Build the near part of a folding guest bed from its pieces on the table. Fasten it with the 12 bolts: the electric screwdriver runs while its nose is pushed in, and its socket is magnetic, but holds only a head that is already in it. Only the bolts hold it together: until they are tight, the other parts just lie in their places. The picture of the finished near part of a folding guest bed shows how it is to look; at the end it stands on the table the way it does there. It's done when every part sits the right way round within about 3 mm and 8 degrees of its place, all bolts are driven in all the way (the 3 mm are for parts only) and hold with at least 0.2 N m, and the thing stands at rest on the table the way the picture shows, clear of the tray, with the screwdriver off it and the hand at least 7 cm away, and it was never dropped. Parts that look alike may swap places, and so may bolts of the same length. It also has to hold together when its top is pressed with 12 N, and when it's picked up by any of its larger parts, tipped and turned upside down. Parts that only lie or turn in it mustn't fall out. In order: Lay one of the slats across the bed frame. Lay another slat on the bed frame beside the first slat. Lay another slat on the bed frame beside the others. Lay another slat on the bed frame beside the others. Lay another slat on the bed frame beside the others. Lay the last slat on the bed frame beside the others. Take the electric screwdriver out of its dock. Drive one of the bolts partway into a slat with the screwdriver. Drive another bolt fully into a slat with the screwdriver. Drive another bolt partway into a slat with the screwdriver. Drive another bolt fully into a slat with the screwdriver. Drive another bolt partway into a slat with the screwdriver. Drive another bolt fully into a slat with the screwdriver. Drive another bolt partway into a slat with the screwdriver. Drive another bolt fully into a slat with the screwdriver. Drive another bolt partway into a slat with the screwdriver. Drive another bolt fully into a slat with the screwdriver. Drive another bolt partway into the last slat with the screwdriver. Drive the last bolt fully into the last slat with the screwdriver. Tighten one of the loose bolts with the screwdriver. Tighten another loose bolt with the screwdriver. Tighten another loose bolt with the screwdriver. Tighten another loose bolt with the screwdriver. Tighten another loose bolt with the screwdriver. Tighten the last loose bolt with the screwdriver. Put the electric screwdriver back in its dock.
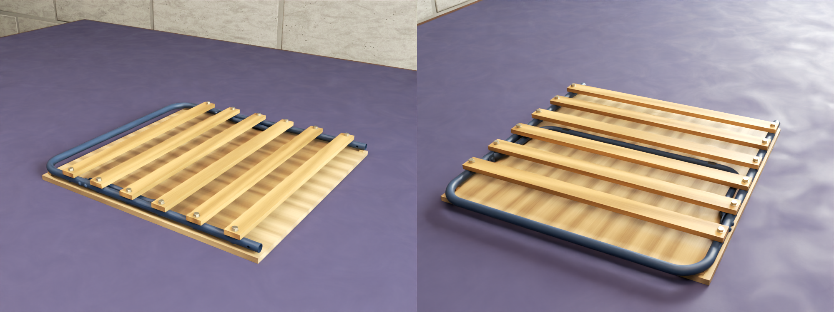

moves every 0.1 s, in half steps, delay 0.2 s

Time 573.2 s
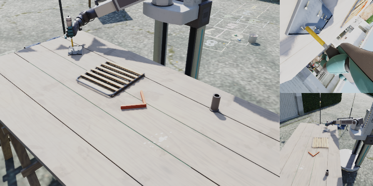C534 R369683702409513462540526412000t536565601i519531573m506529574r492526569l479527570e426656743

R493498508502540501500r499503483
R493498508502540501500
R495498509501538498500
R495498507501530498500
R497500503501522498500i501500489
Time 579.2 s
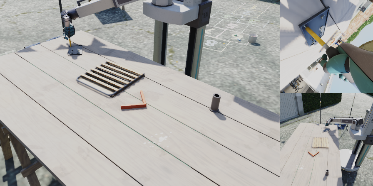C534 R372685698462513409590526466000t536565602i519531573m505529574r492526569l479527570e390660750

R495490509502528501500m500499499l504500479
R494496511502536501500
R494498511500538500500r499503484
R492496510500538500500m500500499
R492496510502538501500
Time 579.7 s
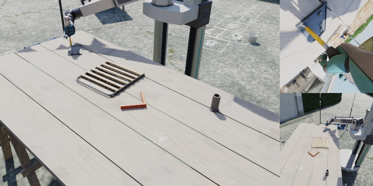C534 R370684700445513417582526449000t536565601i519531573m505528574r492526569l479527570e399658752

R492498510503538499500
R492498510503538499500
R491498507503538499500t499503499
R491498507502538501500
R491498507502538501500i500500490
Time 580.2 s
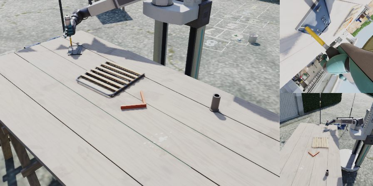C534 R367683704421513440561526425000t536565601i519531573m505528574r491526569l479527570e413657751

R491498507503538499500r500503483
R494498506501532498500m500501499
R496498505501526498500
R497502503502518501500
R498506499
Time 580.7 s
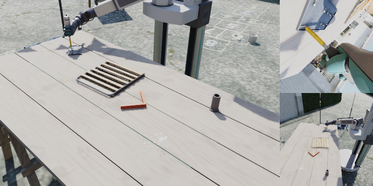C534 R364683707406513468534526410000t537565602i519531573m505529574r492526569l479527570e424656745

R500508500501502498500i501500490l504500480
R501506498t498504498
R501504498
R499502497m500500499
R499502496501492498500
